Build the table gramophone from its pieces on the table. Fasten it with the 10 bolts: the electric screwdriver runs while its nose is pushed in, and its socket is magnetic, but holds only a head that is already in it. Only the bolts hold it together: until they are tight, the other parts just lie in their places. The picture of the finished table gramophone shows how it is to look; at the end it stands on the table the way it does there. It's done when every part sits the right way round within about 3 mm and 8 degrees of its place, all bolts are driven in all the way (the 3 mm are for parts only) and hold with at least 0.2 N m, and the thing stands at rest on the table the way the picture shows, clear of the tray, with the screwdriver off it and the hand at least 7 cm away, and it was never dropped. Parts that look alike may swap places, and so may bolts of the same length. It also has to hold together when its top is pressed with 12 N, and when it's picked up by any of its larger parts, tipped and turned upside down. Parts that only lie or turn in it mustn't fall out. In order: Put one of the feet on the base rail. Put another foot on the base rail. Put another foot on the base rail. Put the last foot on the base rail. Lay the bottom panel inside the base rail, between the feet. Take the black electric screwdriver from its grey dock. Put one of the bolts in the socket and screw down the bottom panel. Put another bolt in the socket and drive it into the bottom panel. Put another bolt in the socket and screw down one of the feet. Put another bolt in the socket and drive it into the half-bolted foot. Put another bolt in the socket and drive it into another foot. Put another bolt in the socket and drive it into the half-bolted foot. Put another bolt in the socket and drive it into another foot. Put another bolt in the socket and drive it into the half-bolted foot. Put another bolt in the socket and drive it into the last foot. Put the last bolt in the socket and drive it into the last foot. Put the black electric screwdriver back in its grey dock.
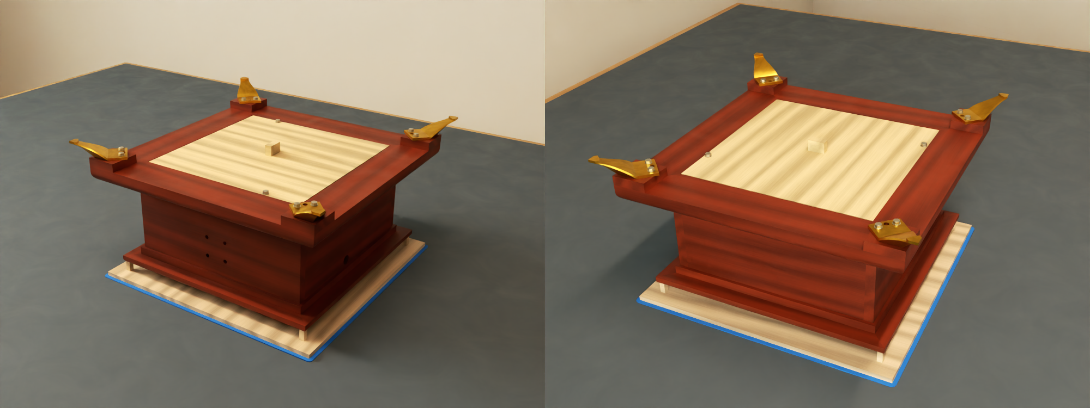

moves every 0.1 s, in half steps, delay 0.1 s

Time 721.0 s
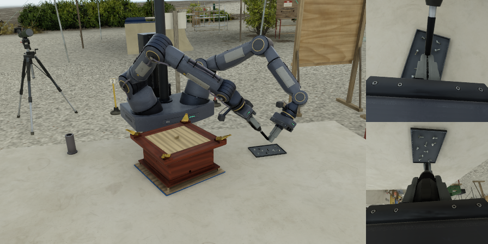C522 R576625558561576525451511587031e475540554 L595649565440576475461499592001e594550625

R499498502476470489500
hold
hold
hold
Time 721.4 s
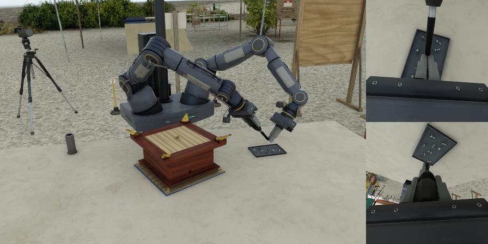C522 R576625557561576525437526573031e474541553 L595649565440576476461499592001e594550625

hold
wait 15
L497498501498500499514
L497498501498500499508
L497498501500500500500
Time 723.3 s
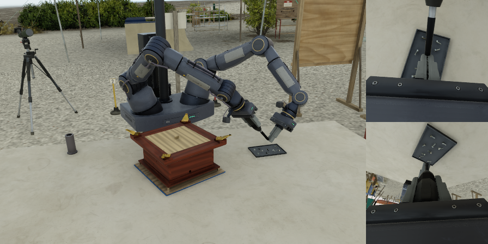C522 R576626557561576525437526574031e474541553 L595649565440576475461500592001e594550625

hold
hold
hold
hold
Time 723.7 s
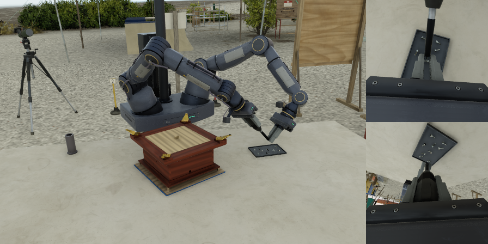C522 R577626558561575525438526574031e474542553 L595649565440576475462500592010e594550625

R496494500
R490490497
R481480494
R467468493498498503500
R453458494496500507500 L496498500503496499500
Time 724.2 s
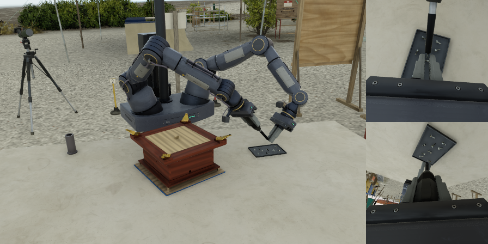C522 R574623557560576525437526573031e471538553 L595649565440576475461500592008e594550625

R441452494494500510500 L493500501508492498500
R431448496493500517500e459448527 L488500498516484493500
R426446497492500518500 L484502496525474489500
R421448501491500520500 L479502493533464486500
